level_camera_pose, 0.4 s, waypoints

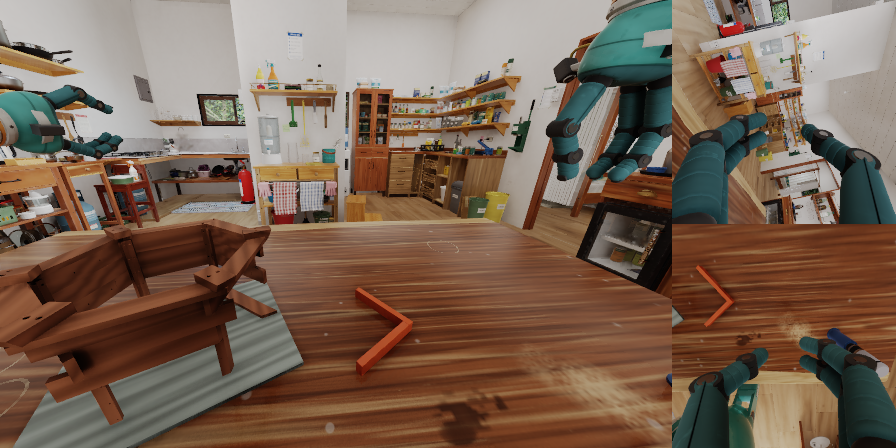R 305 28 276, 0 100 0, 100 0 8, 34, tips 0 -26 145, 12 25 147, -12 25 147. L -466 -34 496, 12 -7 99, 24 -97 -9, 38, tips 0 28 146, 12 -27 147, -12 -27 146. Base. Head -5 20. Camera 320, 0 34 94, 100 0 0
R576507319500600500600500508034t500500500i500500500m500500500 L383491374512493599524403491038t500500500i500500500m500500500 B500500500 E500500

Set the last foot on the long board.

Rm500499500 L371479365496466594504406466038
